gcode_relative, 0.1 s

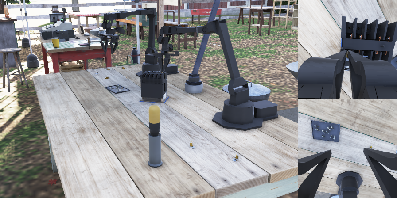R 387 -351 210, 4 0 -100, 35 -94 1, 66. L 215 44 156, 15 13 -98, 78 -63 3, 2. Camera 897 1484 525, -36 -88 -31, -92 39 -2

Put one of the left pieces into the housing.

T2 G91 G1 X0.0 Y0.0 Z0.0 A0.0 B0.0 C0.0 S0.0
